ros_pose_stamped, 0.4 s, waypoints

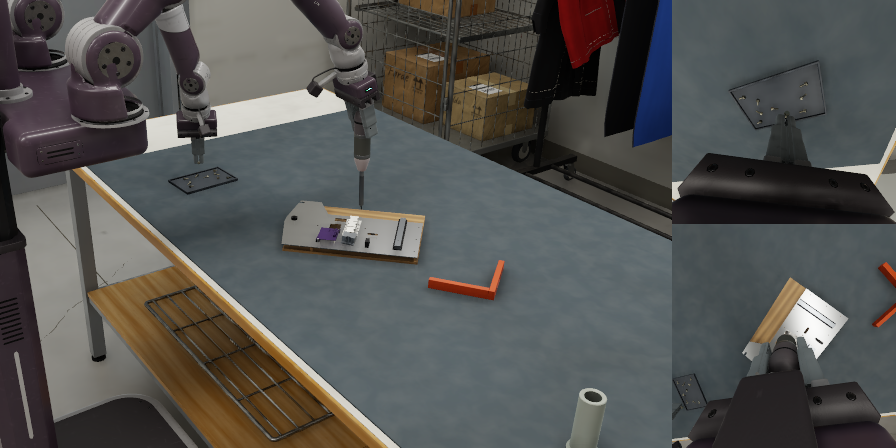R 612 -202 244, 29 0 -96, -3 -100 -1, 36. L 434 230 70, 10 20 -97, -90 44 0, 2. Base. Camera -435 -1483 845, 54 71 -45, 80 -60 2
right_pose: {position: {x: 0.6119, y: -0.2023, z: 0.2441}, orientation: {x: -0.989, y: 0.016, z: -0.148, w: 0.000}}
right_gripper: {position: 0.0363}
left_pose: {position: {x: 0.4335, y: 0.2299, z: 0.0697}, orientation: {x: -0.524, y: 0.844, z: 0.060, w: 0.095}}
left_gripper: {position: 0.0017}
base: {forward: 0.0000, left: 0.0000, turn_left: 0.000}

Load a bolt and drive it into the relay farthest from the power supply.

right_pose: {position: {x: 0.6113, y: -0.2079, z: 0.2443}, orientation: {x: -0.989, y: 0.017, z: -0.148, w: 0.002}}
right_gripper: {position: 0.0267}
left_pose: {position: {x: 0.4331, y: 0.2254, z: 0.0712}, orientation: {x: -0.524, y: 0.844, z: 0.062, w: 0.096}}
left_gripper: {position: 0.0000}
base: {forward: 0.0001, left: 0.0018, turn_left: 0.000}
